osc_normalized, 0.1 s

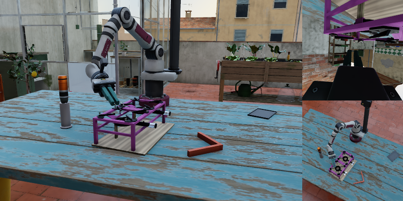R 552 -2 149, 69 64 -33, -68 73 2, 6. Camera 1343 339 364, -94 -25 -24, -26 97 1

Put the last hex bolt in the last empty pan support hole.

[0.022, -0.078, -0.030, 0.009, -0.017, -0.052, 1.00]
